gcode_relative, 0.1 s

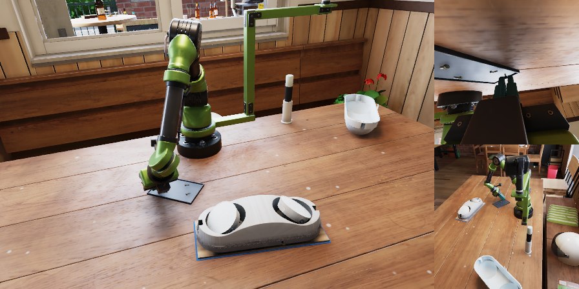R 217 -190 27, -66 -12 -74, 19 -98 -1, 6. Camera 967 -203 556, -84 24 -49, 30 95 -5

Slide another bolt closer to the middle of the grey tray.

G91 G1 X7.2 Y10.3 Z0.8 A0.0 B0.0 C4.8 S7.2
